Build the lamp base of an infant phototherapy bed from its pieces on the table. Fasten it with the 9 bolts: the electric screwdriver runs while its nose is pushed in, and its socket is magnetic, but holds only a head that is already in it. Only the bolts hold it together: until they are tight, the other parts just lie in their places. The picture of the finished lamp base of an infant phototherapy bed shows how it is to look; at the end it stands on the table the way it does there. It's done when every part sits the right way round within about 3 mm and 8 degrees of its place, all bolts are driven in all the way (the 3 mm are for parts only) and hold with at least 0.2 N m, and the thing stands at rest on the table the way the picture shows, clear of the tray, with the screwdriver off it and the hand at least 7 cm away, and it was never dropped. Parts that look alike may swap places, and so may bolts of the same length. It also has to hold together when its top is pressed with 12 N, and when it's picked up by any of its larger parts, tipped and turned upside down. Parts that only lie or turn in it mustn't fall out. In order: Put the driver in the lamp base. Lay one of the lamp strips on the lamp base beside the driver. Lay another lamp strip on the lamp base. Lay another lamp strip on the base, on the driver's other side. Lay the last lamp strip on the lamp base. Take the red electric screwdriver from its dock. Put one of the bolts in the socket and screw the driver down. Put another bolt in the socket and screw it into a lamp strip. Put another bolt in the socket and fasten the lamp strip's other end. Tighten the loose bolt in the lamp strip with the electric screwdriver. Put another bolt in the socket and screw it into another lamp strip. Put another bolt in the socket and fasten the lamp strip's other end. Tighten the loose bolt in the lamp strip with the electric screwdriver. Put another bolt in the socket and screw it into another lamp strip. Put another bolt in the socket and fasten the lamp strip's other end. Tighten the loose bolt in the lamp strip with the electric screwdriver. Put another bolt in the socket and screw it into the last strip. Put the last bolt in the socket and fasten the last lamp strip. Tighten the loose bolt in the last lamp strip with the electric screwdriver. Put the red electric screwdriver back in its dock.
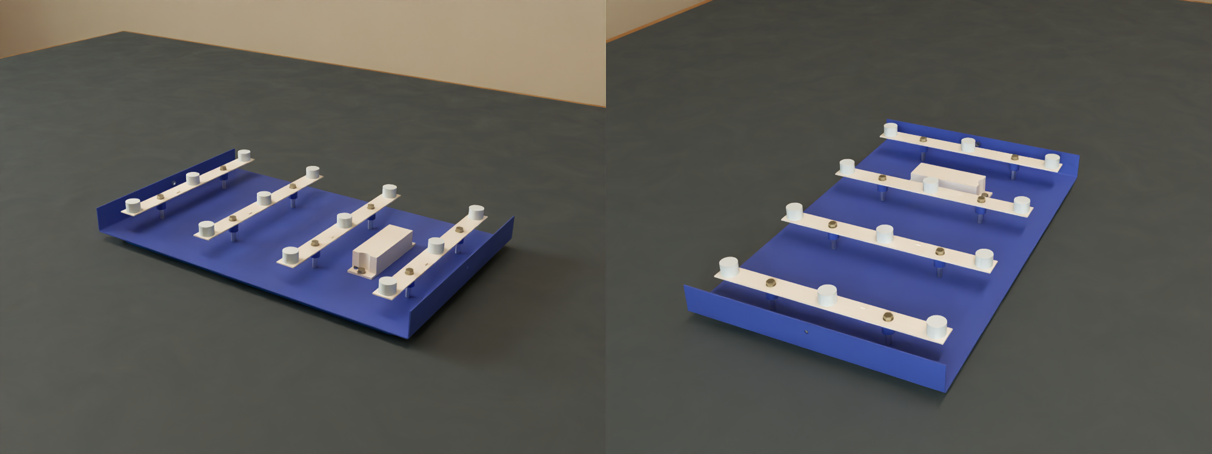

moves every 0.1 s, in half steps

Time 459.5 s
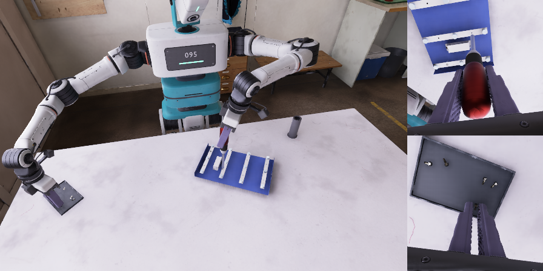C543 R353697369500600500591500458010e360616442 L513653404475596510466501406034e587587446

R504518505 L503510500
R503518503 L503510500
R501512502 L503506500
R500508500500500500491 L502502499
L502502499
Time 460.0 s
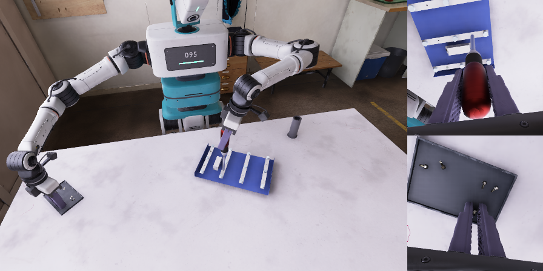C543 R353701370500600500591500458010e360618443 L514655404475596510466501406034e587588446

L500500500
R500502500
hold
hold
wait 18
R498498501
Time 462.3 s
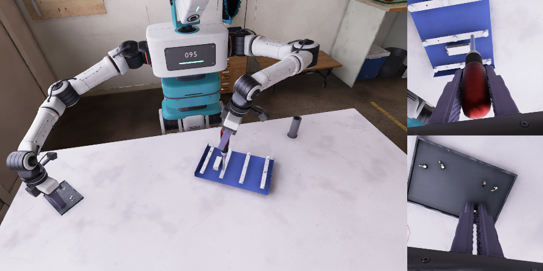C543 R353701370500600500591500458007e360618442 L514655404475596510466501406034e587588446

R500494500
R504488502
R512486505 L501500502
R515492508 L501502502
R516500510 L500502500
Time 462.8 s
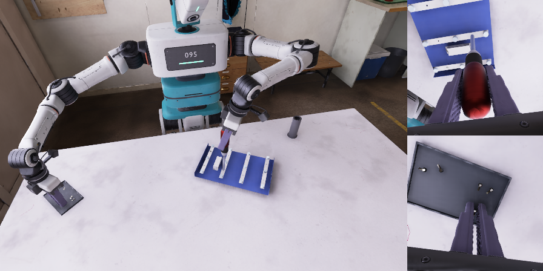C543 R355698371500600500591500458007e359616444 L514655404475596510466501406034e588588446

R514508507 L500502500
R507512505500500500515 L500502500
R503510503500500500503 L500502500
R500506500
hold
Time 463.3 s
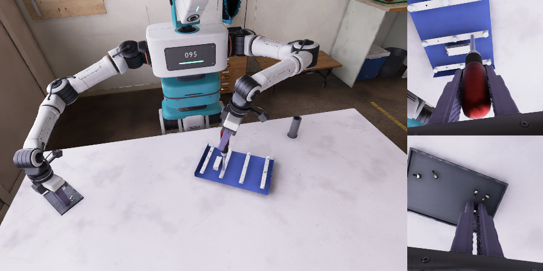C543 R357701372500600500591500457007e358617445 L513656404475596510466501406034e587589446

hold
hold
R502498499
R500494497
R497488497
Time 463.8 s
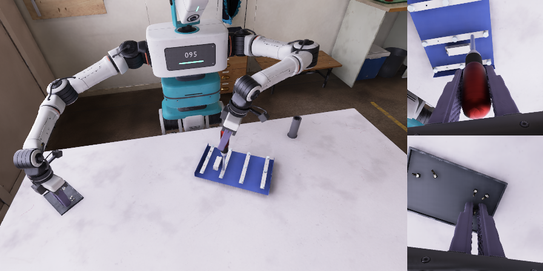C543 R357700371500600500591500458009e359617445 L513656404475596510466501406034e587589446

R495484494
R492480488
R494482487
R494488490
R496494493
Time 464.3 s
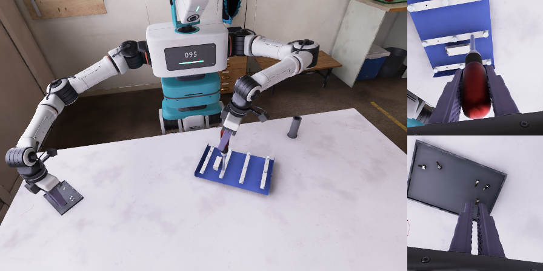C543 R355696369500600500591500457009e360616443 L514656404475596510466501406034e587589446

hold
hold
hold
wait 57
R500502500500502500500
R500504500500508500500 L501502502
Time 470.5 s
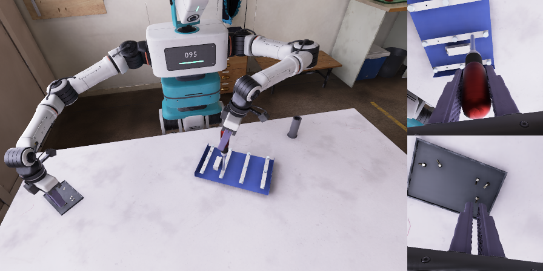C543 R355695368500600500590500457009e360616442 L514656404475596510466501406034e587589446

R500508500500512500500
R500514500500514500500
R500516500500512500500 L503504500
R499518498500506500500 L504504502
R500516500500502500500
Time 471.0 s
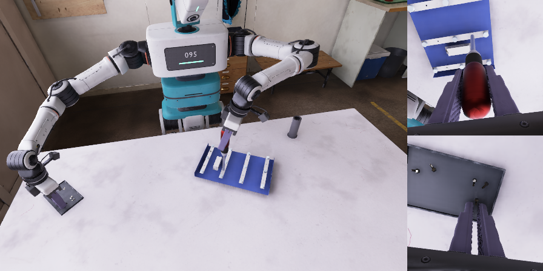C543 R355699368500600500585500448009e361617442 L514656404474596510466501406034e588589447

R500512500
R500506500
R500502500
hold
R500500500500500500492
hold
R500502500
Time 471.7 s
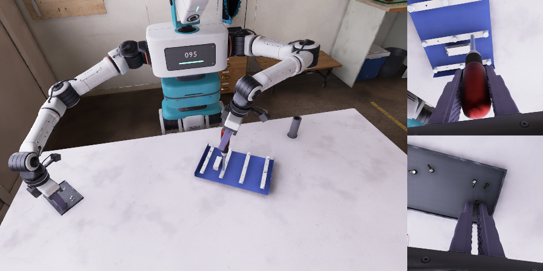C543 R355701368500600500585500448009e361618442 L514656404474596510466500406034e588589447

hold
hold
hold
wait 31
R500500500
R501492502
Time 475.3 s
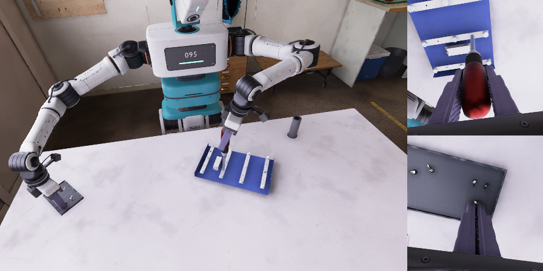C543 R355701368500600500585500448002e361618442 L514656404474596510466500406034e588589447

R503480500
R507466499500502497500 L500504500
R518462503503504495500e494480502 L502506499
R541466507505508488500 L502510499
R565474507507510481500 L504510499
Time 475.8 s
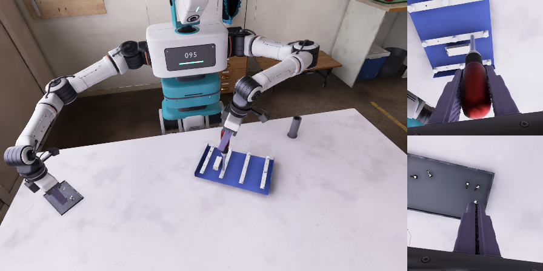C543 R358694369503600501584498446002e360614442 L514656404474596510466501406034e588589446

R587486512510514475500 L504510499
R604494513512516471500
R611496512513516470500
R613494510513518470500
R610494513513518470500 L503510500
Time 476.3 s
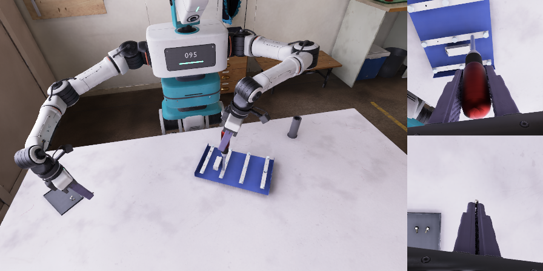C543 R388690373531595509571484432002e362617441 L514657404474596510466501406034e588590446

R609496516513516470500
R607496516516516470500
R605494514516516470500 L504508499
R605494514518514471500
R604492516519514470500
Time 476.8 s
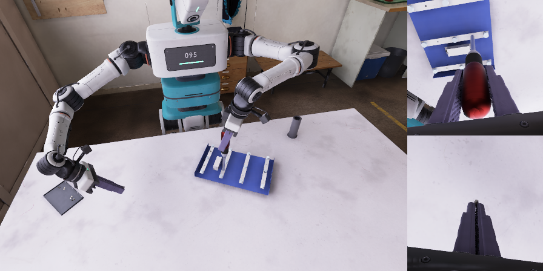C543 R418688378557580516554478419002e365623439 L514657404474596510466501406034e588590447

R605492514519514470500
R607492513519514470500
R607490510520512472500 L502506499
R607488510520510472500 L500504500
R607488510522510473500 L500502500
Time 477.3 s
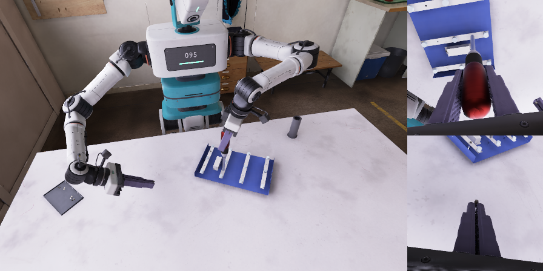C543 R448685382579557522538483409002e372632437 L514657404474596510466501406034e588590446

R606486509522510473500e539530487 L498500501
R604488510523508472500 L498498501
R600490511523508475500 L498498501
R591492510521508476500 L500492500
R577490510517506480500 L498484501
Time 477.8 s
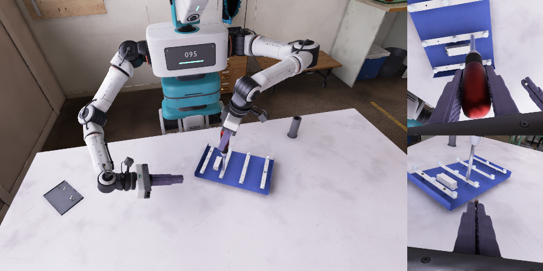C543 R477682385592530525528496404002e384642434 L514656404475596510466501406034e588589446

R556494507511506485500 L496474501
R534496502508504491500 L494472500
R514498501 L496476498
L498484501
L498492501
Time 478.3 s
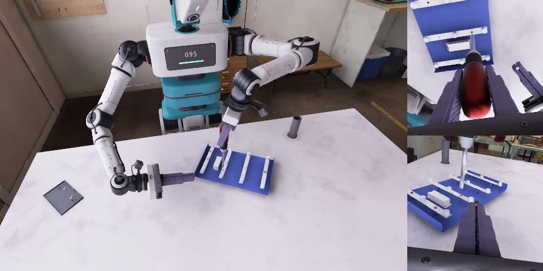C543 R485681386594521525525500403002e389646434 L513650404475596510466501406034e587586446

hold
hold
hold
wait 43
L496494498
L488490492500502500500
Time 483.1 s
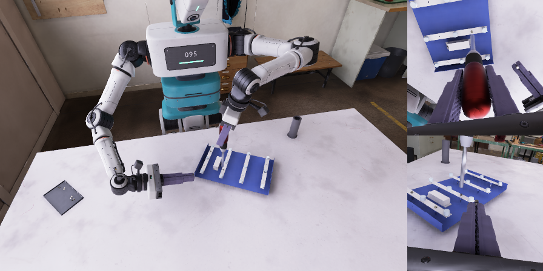C543 R485681386594522525525500403002e389646434 L512650404475596510466501406034e586586446

L473482484500506500500
L456470474498512501500
L443462468497514500500
L433460463499516498500
L429458461500516500500
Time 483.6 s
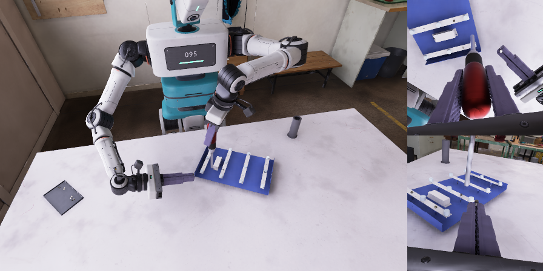C543 R485681386594522525525500403002e389646434 L499642396477596513456501410034e571583438

L430460463498516501500
L437466467497514500500
L449476475498512501500
L466488482498508501500
L481500490498504501500
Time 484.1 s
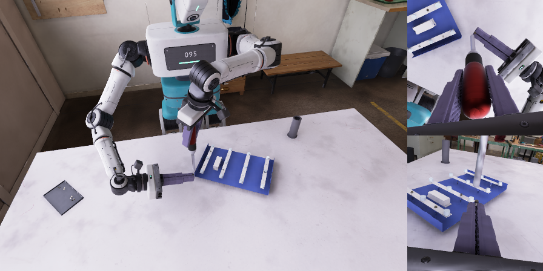C543 R485681386594522525525500403002e389646434 L484634388478596516445501417034e550580432

L492502497
hold
L500498500
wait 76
L500500500
L500504500
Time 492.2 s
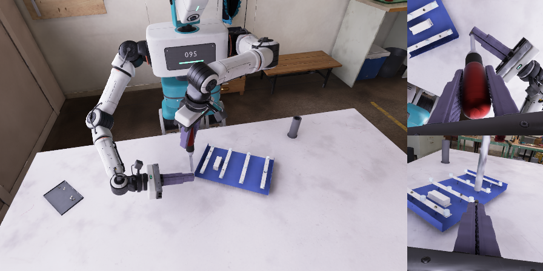C543 R485681386594522525525500403002e389646434 L483635388478596516444500417034e548581432

L503508500
L503510500
L503512500
L503512500
L503510500
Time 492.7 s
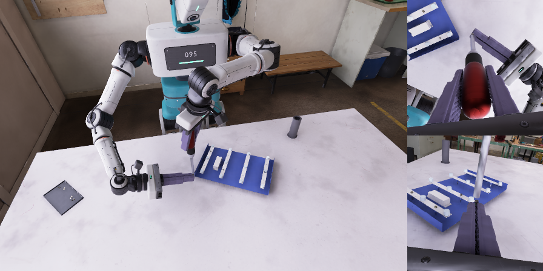C543 R485681386594522525525500403002e389646434 L483639388478596516444500417034e550582432

L502508499
L502504499
L500502500
L500502500
L500502500
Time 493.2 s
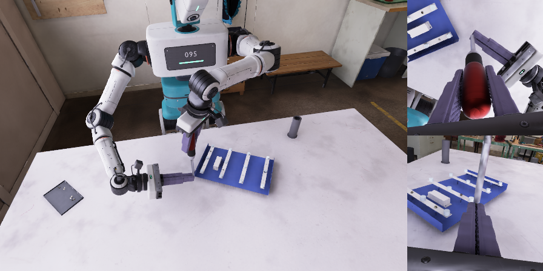C543 R485681386594522525525500403002e389646434 L484640387478596515444500417034e550583432

hold
hold
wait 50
R500498500499500498514
R500500500499500498510
hold
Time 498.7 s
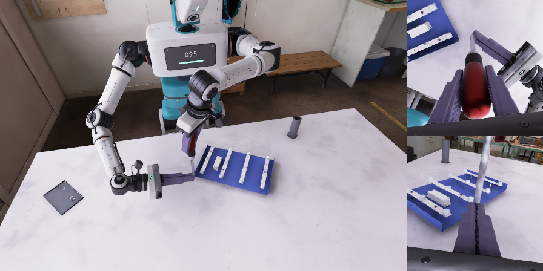C543 R485681386594521525525499403002e389646434 L484640387478596515444500417034e550583432

hold
hold
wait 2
R494500500
R489502499501500502500 L500494500
R473502497504502505500 L501492502
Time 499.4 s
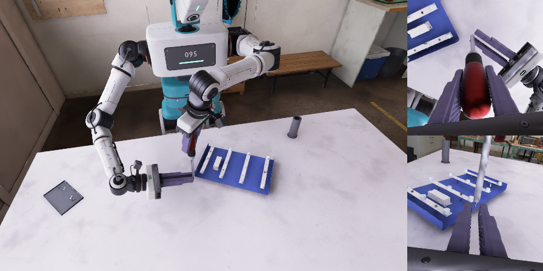C543 R484681386594522525525500403012e389646434 L484640387478596516444500417034e550583432

R455504497506504510503 L503490503500502500500
R436504497512508516500 L511490509500504500500
R421506500517510525500 L520494517500508500500
R409510505519512531500 L531498529500512500500
R405510506522514534496 L538502541499516498500
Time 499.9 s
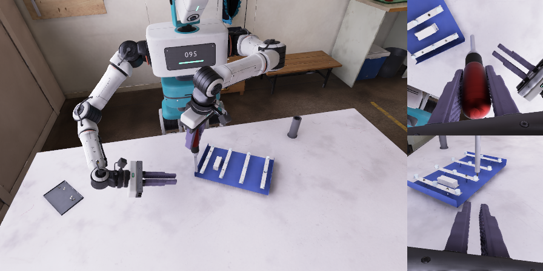C543 R465683386591537520515516403015e375638438 L488639391479596517439500420034e556582433

R402512506526514536500 L545504546499518498500
R402510506526514536500 L548504549502518499500
R402510509523516536500 L548506549503520500500
R399508509520518535500 L546508550502520499500
R397506507519522534500 L546506550502518499500
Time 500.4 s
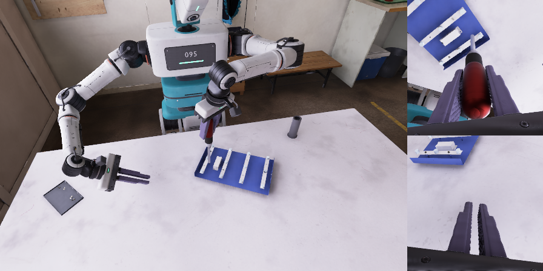C543 R440686387578560518493537408011e362625444 L499641403482597519427500431034e572583438

R397504507517524535500 L548506549502520499500
R400506507516524534500 L548506549501520502500
R400508507516526534500 L549506547501518502500
R399508506515526535500 L549506544502518499500
R393506506513528534500 L548506543502520499500
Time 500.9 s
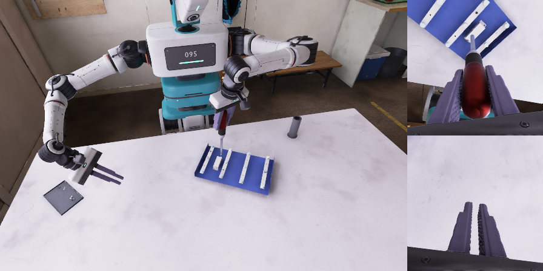C543 R408688389556582512454542422011e354615452 L514643418486597522415500447034e585585445

R392506504512528532500 L540510540503516500500
R394506503510530533500 L532516533503512500500
R394506503506532534500 L521520524502510499500
R395504504504532531500 L512522514
R396504506502532530500 L504520507
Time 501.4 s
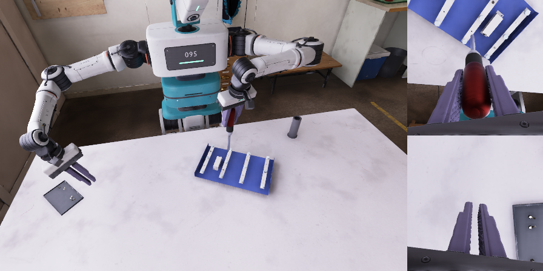C543 R381689389533594507425530442011e350609459 L521648426489596525410501457034e592588450

R396504506501534531500 L501514504
R399506506501534531500 L501508502
R403510508499532530500
R422516507500526524500
R443520505500518518500
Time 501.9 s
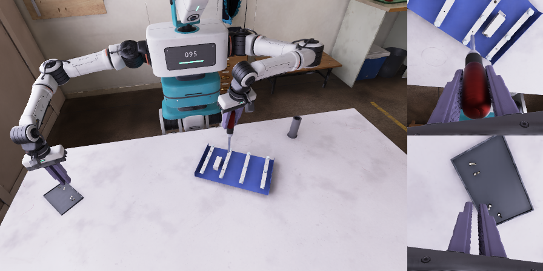C543 R352692391505600501404505471011e348605463 L522651427489596525410501457034e593590450

R466522501501510510500
R487520501500504506500
R497514500
R500504500500500500500
R500500500
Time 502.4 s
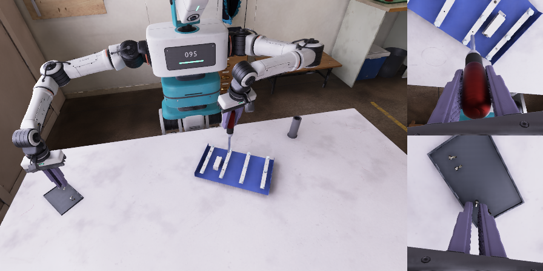C543 R347696391500600501403500476011e348606463 L522651427489596525410501457034e593590450

hold
hold
hold
hold
hold
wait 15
